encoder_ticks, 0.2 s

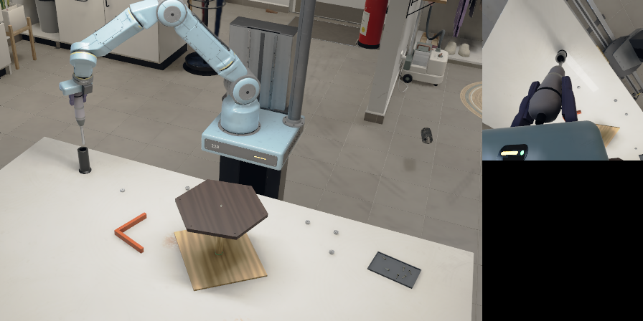R joints 50 36 -5 89 -31 58 -120, 367 -491 305, -14 -24 -96, -86 51 0, 34. Torso joints 585. Base. Camera 1853 623 1266, -79 -27 -56, -36 93 6
2612,2457,1986,3061,1697,2710,688,34,585,0,0,2048

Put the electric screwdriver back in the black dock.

2613,2465,1985,3064,1697,2689,695,0,585,0,0,2048
